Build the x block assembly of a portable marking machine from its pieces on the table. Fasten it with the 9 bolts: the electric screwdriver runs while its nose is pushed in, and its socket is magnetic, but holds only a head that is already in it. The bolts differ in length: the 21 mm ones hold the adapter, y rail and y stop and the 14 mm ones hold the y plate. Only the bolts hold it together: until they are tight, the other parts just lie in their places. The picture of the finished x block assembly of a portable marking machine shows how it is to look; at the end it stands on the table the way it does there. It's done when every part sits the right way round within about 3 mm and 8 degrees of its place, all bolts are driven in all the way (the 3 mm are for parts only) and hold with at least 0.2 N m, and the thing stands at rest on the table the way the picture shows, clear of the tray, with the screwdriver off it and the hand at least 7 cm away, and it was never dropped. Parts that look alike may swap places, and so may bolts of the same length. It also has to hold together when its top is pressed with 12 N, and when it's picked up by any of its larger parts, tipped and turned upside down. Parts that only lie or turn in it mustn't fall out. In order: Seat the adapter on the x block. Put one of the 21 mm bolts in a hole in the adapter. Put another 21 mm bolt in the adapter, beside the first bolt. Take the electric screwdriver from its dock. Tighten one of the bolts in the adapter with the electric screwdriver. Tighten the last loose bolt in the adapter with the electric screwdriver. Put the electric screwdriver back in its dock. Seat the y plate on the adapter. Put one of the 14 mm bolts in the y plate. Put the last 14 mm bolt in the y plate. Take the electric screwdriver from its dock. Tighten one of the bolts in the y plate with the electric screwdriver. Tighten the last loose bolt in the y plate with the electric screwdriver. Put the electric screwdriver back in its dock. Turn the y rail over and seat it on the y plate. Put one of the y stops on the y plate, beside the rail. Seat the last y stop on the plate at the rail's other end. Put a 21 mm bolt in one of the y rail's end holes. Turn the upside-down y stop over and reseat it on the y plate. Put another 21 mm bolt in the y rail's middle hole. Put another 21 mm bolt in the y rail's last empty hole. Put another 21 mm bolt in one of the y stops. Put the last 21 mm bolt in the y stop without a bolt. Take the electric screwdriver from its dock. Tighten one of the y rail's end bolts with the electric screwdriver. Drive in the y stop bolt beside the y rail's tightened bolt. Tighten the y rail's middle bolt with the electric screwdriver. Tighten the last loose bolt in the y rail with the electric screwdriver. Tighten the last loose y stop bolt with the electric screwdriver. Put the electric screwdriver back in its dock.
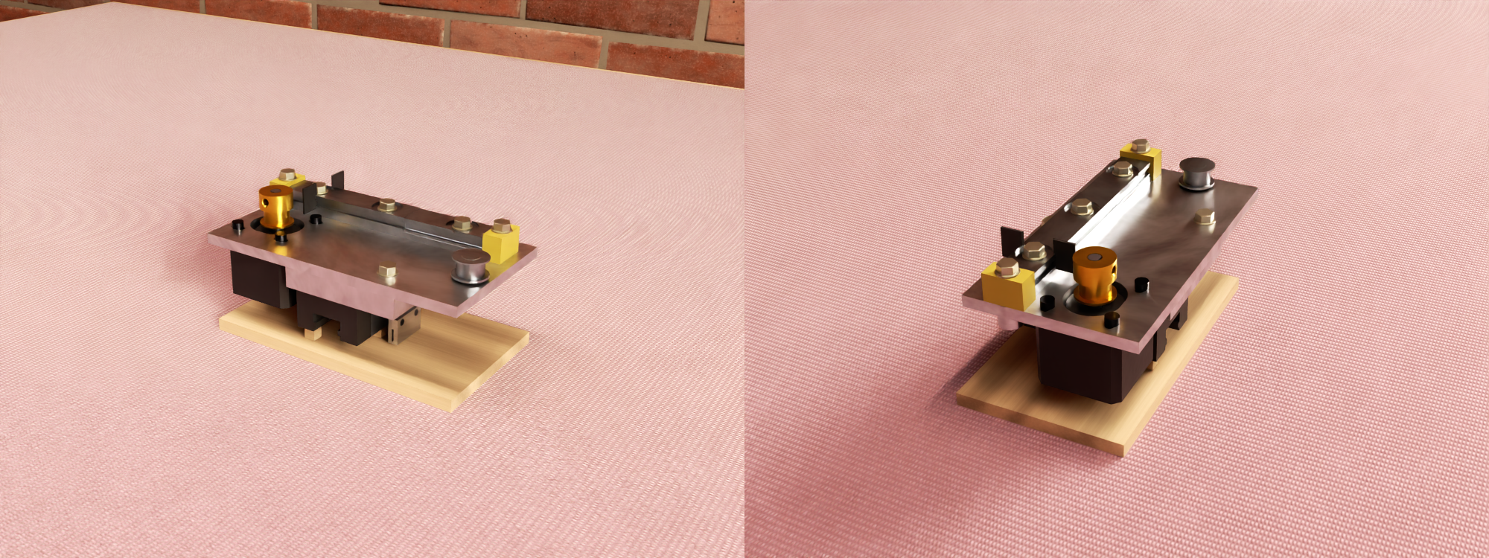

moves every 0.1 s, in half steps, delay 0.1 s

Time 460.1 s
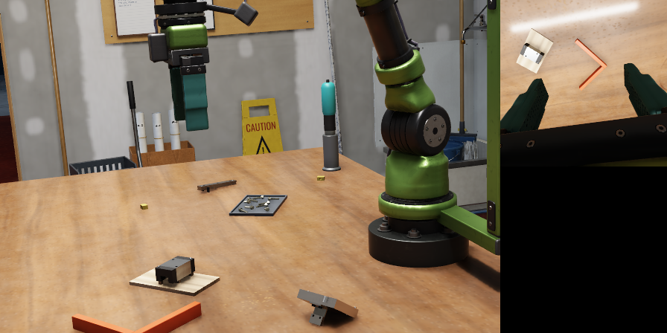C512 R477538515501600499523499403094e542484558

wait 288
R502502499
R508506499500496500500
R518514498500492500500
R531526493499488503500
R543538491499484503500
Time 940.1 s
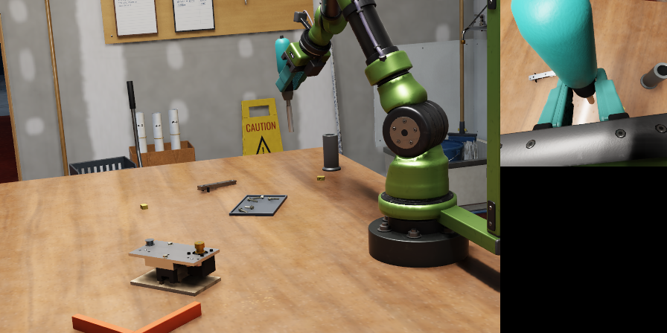C512 R520551710459568561583500556030e540487600

R568504584505536502500
R568506584505536502500e465550555
R570510581505538502500e460562559
R561514574505534502500e461568557
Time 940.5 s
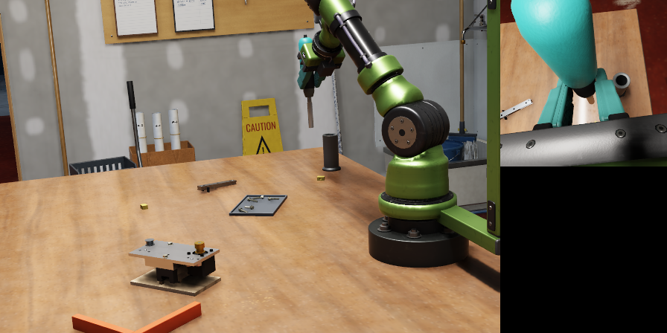C512 R535552728476566571595500532030e533496611

R555516563505528502500e471564551
R540522545504522501500e476556540
R525526529504514501500
R514530514503508501500
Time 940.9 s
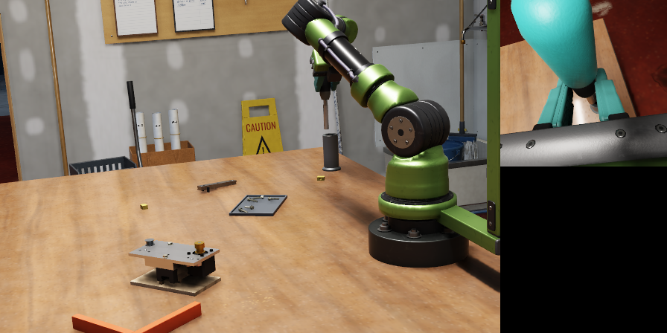C512 R545557740489564576599501513030e527510622

R506534504e488522509
R500540500e477532508
R497546499
R500550500
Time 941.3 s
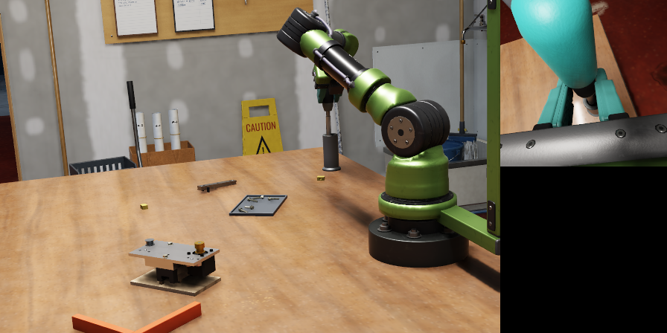C512 R546565742491563577599501511030e524516625

R500552500502500499500
R501552497e486528509
R501546497e479540507
R499536498
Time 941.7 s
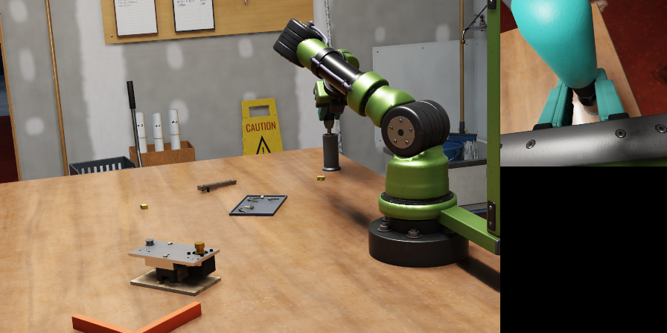C512 R546576741491563577599501511030e522520627

R499522498
R499512498
R500508500
hold
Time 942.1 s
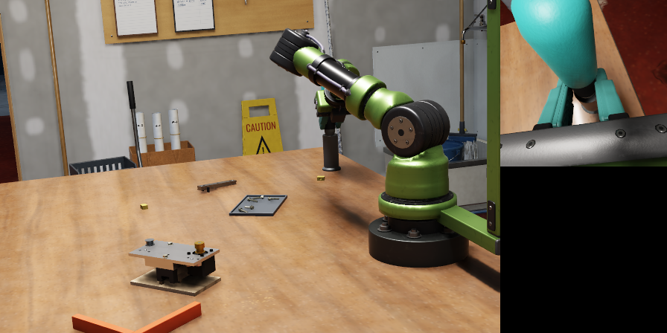C512 R547581741491562578599500511030e520525628

R497502499
hold
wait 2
R497502499498500501520
hold
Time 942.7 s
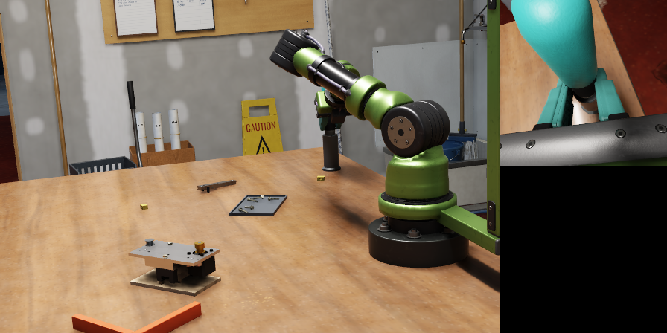C512 R547581742491562578599500511030e520525628

hold
R497500499500498500500
hold
hold
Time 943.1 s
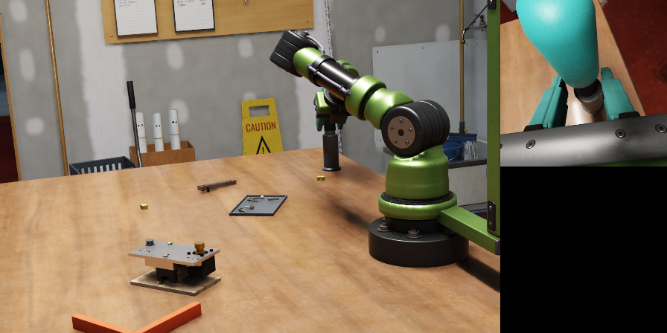C512 R546581741491563577599500511049e520525628

hold
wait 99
R499500498
R500500494
R501500485
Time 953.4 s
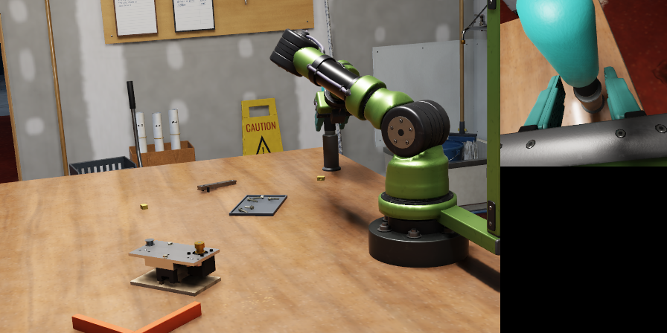C512 R546581741491563577599500511050e520525628

R504498469e487488481
R505494456
R499486449498496494500
R490476448497490486500
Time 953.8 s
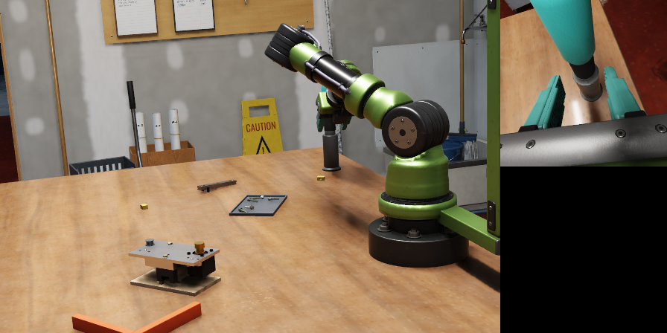C512 R547580734491563577599500511050e518522624

R473466454496482476500
R460456466494474466500
R444454480492466454500e477488459
R432454488490458444497
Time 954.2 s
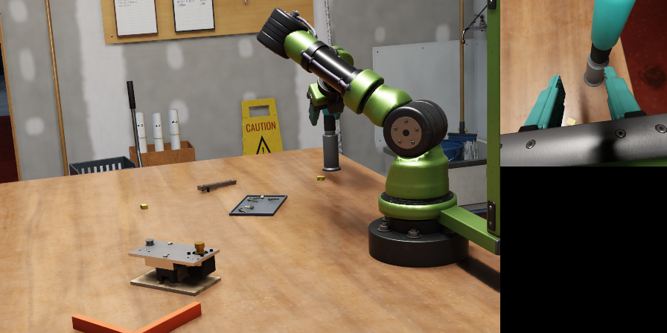C512 R541572725493567574594481527050e514515615

R425464491489452440507
R425474493490450438500
R423486492490448438500
R418494489488446438500
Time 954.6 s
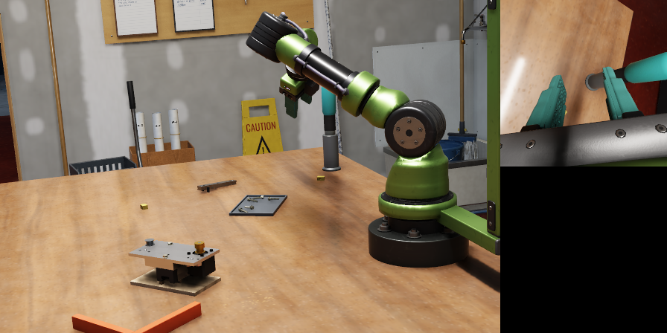C512 R524565723499574568562447558047e509516609

R419506487487446439500
R421514486487446439500
R422522483487446441500
R420528480485446442500
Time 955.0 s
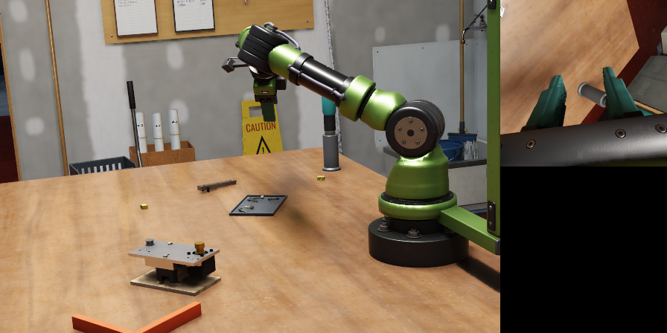C512 R507567720508578562507437578047e505521607

R422538479485446442500e478544497
R422546479486448443500
R424554478485450446500
R429558479484452449500
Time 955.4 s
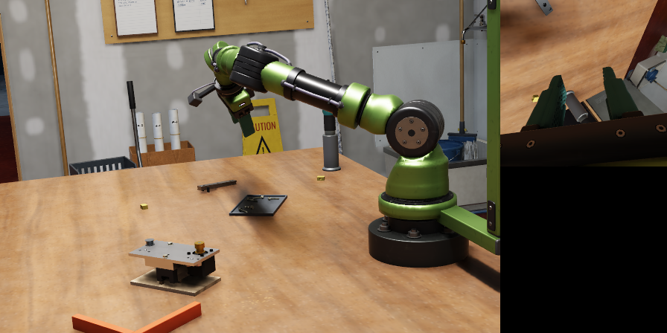C512 R490576715518578559452455575047e500530606

R438562482485456452500
R443566482487460458500
R454562485487466464500
R465556485489472470500
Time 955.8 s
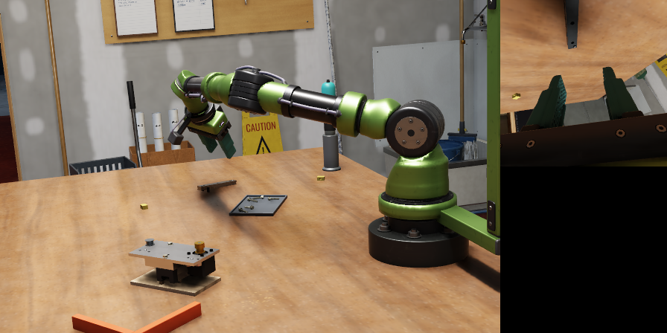C512 R477589711527577558420485557047e498540608

R475542490493480479500
R482530492495486487500
R490514497
R496506499
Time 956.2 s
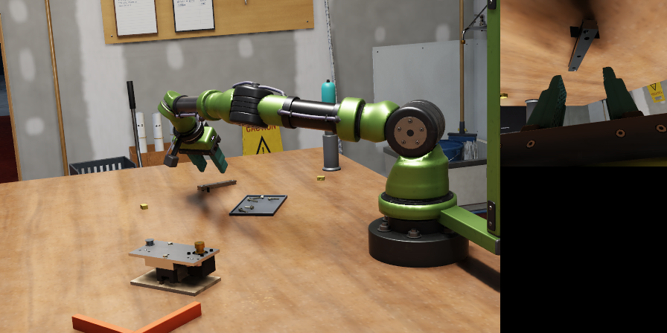C512 R473598709530576558411500546047e498548610

R501500502500500500500
hold
hold
hold
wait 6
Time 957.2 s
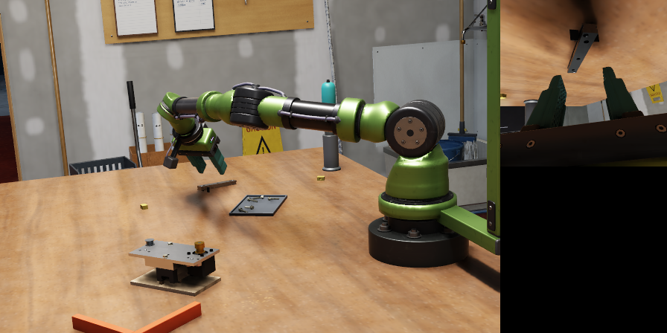C512 R472598709530576558411500546047e498548611

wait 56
R499504498
R499510498500502500500
R502518499
R505524502503502501500
R506528504
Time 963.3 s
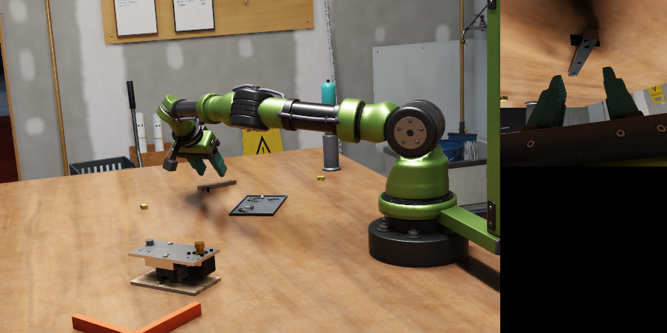C512 R473600709531576558412500547047e498549611

R507526508
R508522510
R508518510
R505514509
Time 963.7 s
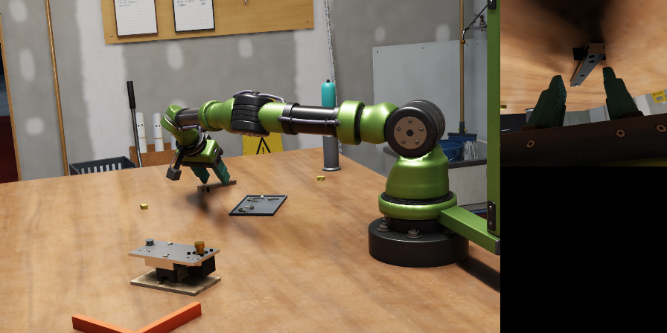C512 R474605710530575559412499547047e498552611

R505508507
hold
R501500502
R498500501500500500460
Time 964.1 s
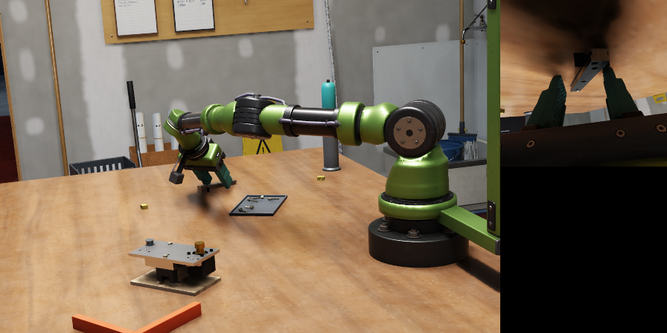C512 R475607712530575559412499547047e499553613

R500500500500502500460
R500500500500500500460
hold
R500500500
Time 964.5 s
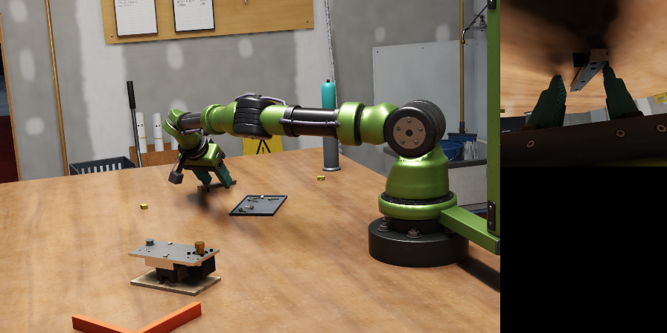C512 R475607712531575558412499548047e499553613

R500498500500500500465
hold
hold
hold
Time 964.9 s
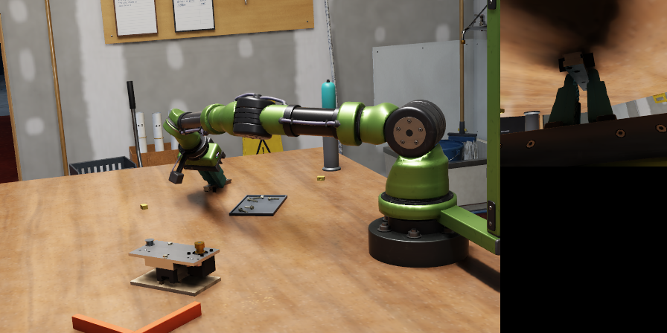C512 R475607712530575558412499547014e499553613

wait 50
R500490500
R500480500
R498466494499496496500
R494456483495490491500
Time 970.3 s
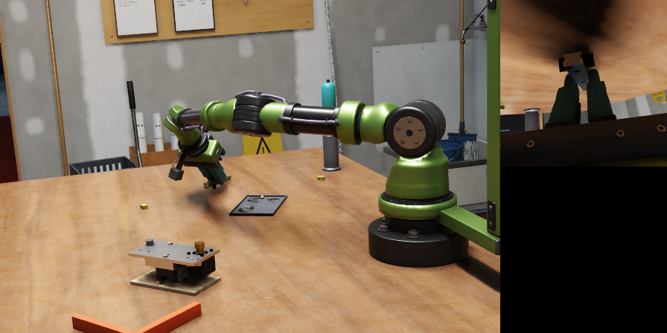C512 R475604712530575558412499547014e499552613

R488450466490478484500
R484450450487466475500
R478458433483454464500e476456428
R473468420478444457500
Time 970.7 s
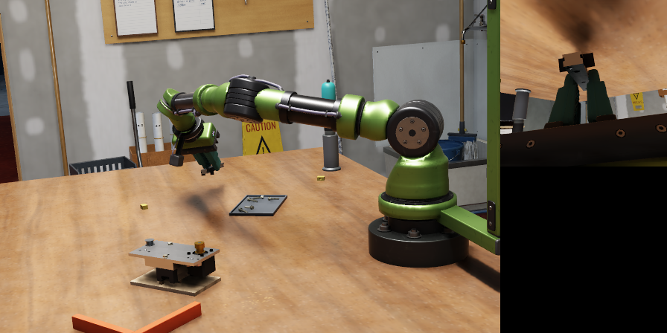C512 R472594703530575559405515528014e496544605

R472476410475438454500
R474480403474436452500
R474482403475434449500
R474484403477432449500
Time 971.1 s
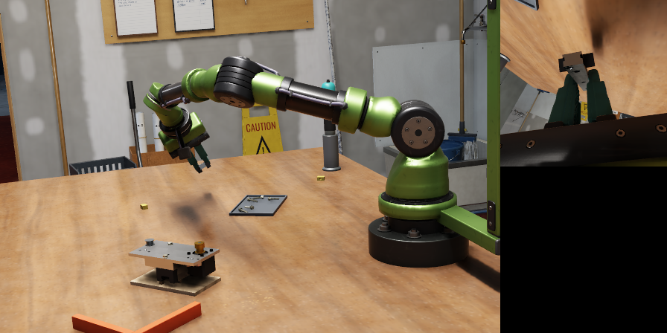C512 R467589684528575559414547480014e493533588

R476486404477432449500
R477488402477434449500
R479492401479434448500e517466434
R481494400479434448500
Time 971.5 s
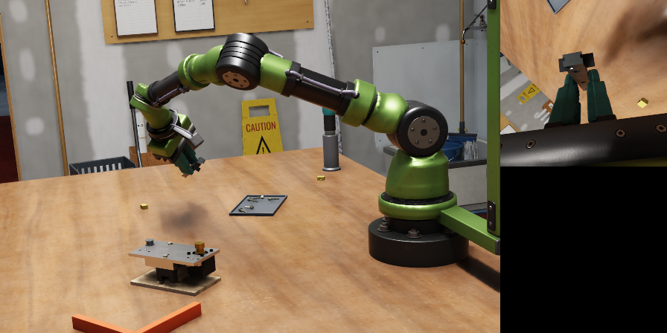C512 R462586663526575561458565437014e496523573

R484496402478434446500
R483498404480434445500
R483504406480434445500
R483506406480434445500
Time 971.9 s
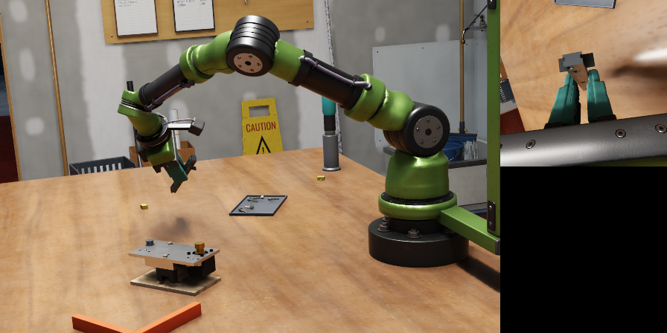C512 R459586642524574563519560422014e500516561

R486508407482434445500
R488510407483434447500
R490512408483436447500e519490464
R492514414486440450500
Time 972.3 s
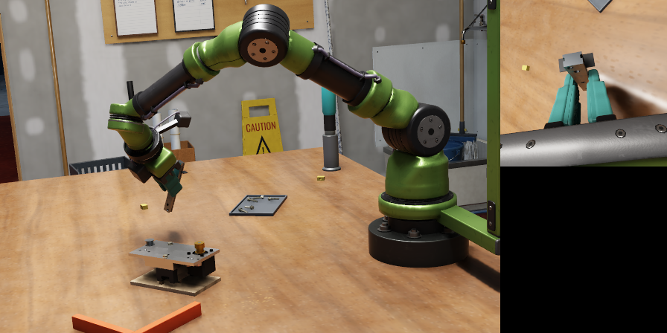C512 R456588622522573565574531440014e505512554

R495522427489450457500
R497526444490462467500
R498528465495478481500
R498526482497488491500
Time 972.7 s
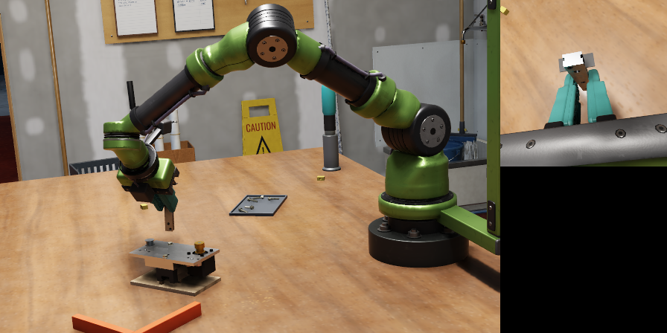C512 R455592608521572567595503468014e507512548

R496518495499494496500
R498512501
R499506503
hold
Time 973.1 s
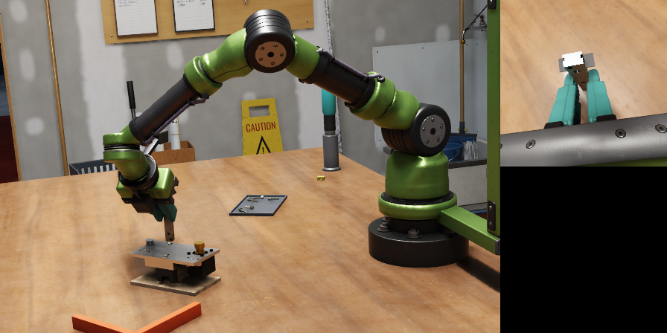C512 R455596607520572567596500471014e506514547

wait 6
R500500500
R498502501
R498504501
R500506500
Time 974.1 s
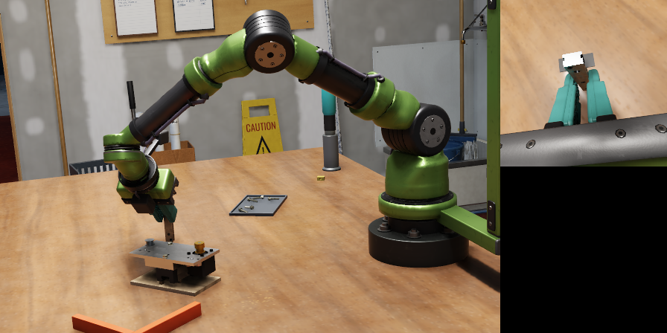C512 R455596607520572567596500471014e506514547

R500506500
R500504500
R500506500
hold
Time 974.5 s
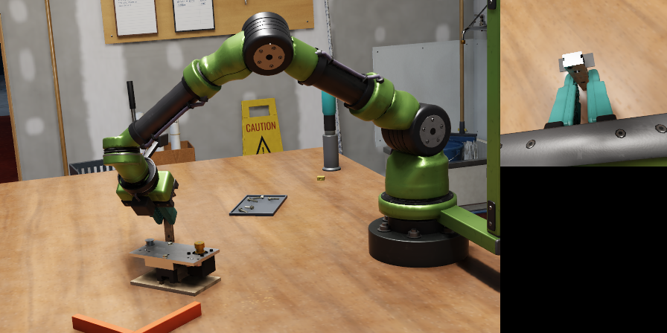C512 R455597607520571567596500471014e505515547

R500500500
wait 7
R500500500500500500532
hold
hold
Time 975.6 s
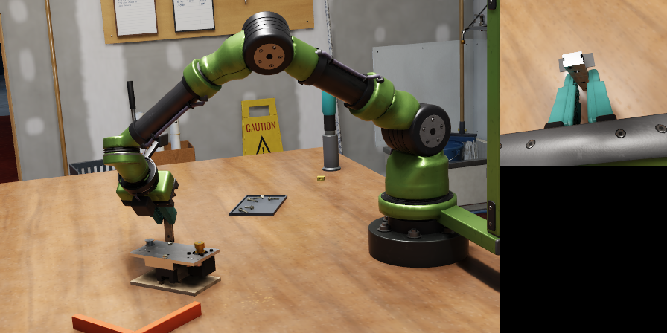C512 R455597607520572567596500471014e506515547

hold
hold
hold
hold
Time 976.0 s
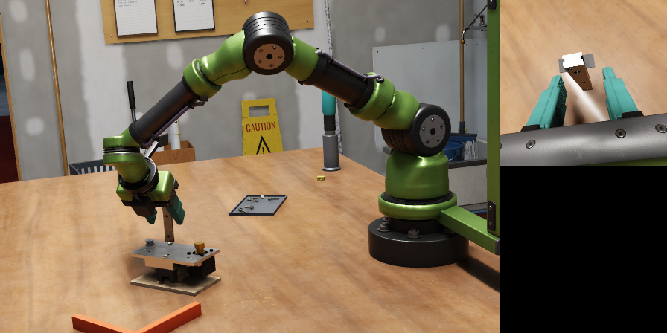C512 R455597607520572567596500471046e506515547

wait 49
R498494494
R496488489
R492476477
R490468467
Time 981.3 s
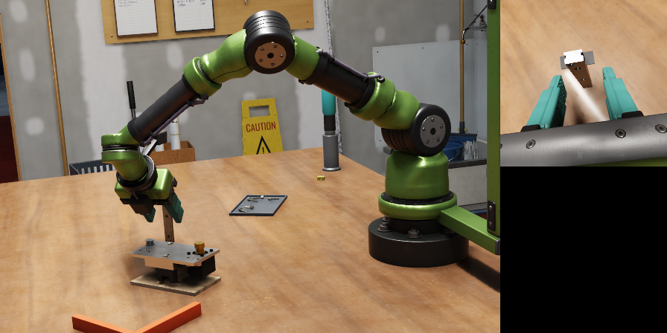C512 R454595606520572567596500471046e506514547

R486460462499504503500
R486454460497506503500
R490456465493514509500
R496462476487524517500
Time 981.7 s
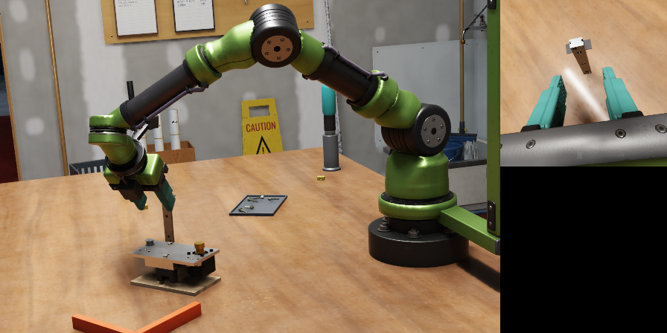C512 R451587597521573565595502468046e508512545

R500470494481538524500
R501474504476548528500
R504480511475554530500
R503484514473558531500
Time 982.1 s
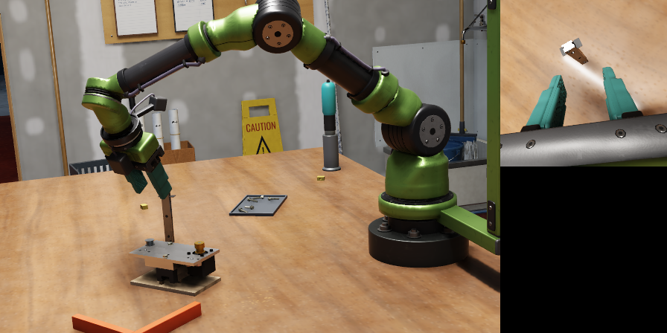C512 R451580596523585547580511441046e510507551

R504488518472560527500
R505492519472562523500
R507496519473562518500
R507498519471562515500
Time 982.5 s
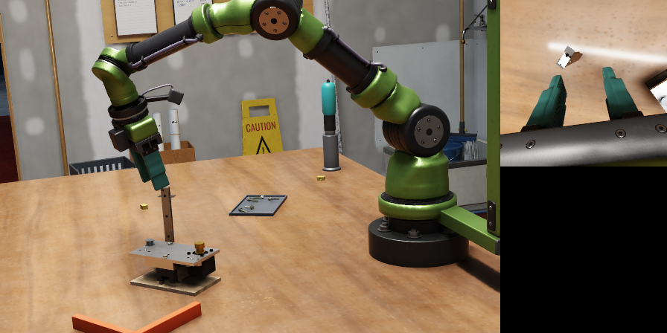C512 R452578600520596518544508410046e511503560

R505498519470564511500e491502541
R506500521469564509500
R506502521470562505500
R507504521468562499500
